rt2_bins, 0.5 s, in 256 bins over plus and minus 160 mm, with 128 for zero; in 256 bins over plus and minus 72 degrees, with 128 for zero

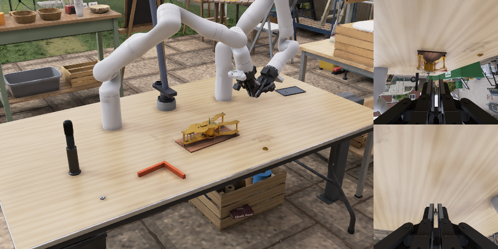R 378 251 162, -10 40 -91, -97 -26 -1, 6. L 364 299 142, 22 -81 -55, 97 26 0, 10. Camera 1775 -952 876, -77 47 -44, 52 85 -1

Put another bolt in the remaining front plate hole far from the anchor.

0 150 87 130 113 124 150 255 125 138 141 152 134 128 225
